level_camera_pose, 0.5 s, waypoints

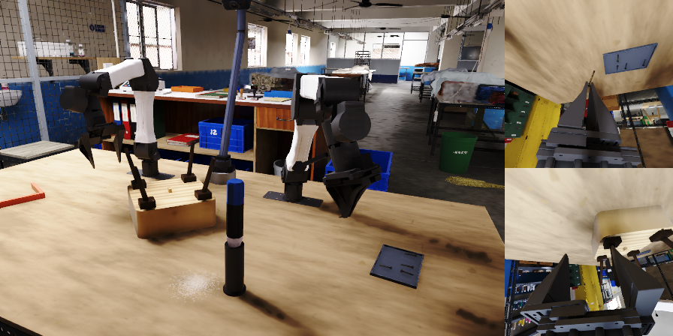R -448 316 1038, 40 80 -45, 80 -6 60, 74. L 201 308 675, 29 92 -27, 82 -9 57, 6. Camera 1220, 0 30 95, 100 -2 0
R388579510540580455580494560074 L550577419529592473582491557006

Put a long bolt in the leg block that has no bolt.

L509556421529573438594490533000
